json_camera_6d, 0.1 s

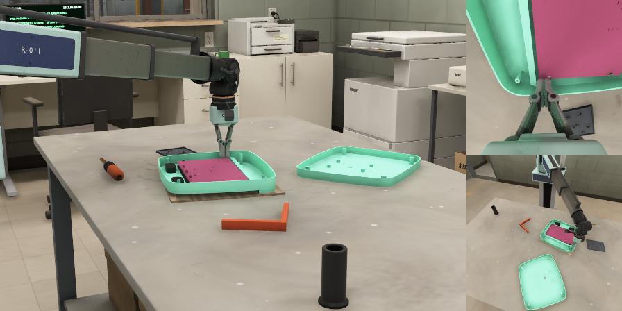R -25 -9 1884, 1 97 23, -98 6 -20, 0. Base. Camera 473, -1 -97 -23
{"arm": {"position": [-0.025, -0.009, 1.884], "rotation": [0.209, 0.222, -0.952, -0.978, 0.060, -0.200], "gripper": 0.000}, "base": [0.000, 0.000, 0.000]}

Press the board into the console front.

{"arm": {"position": [-0.025, -0.009, 1.884], "rotation": [0.209, 0.222, -0.952, -0.978, 0.059, -0.201], "gripper": 0.000}, "base": [0.000, 0.000, 0.000]}
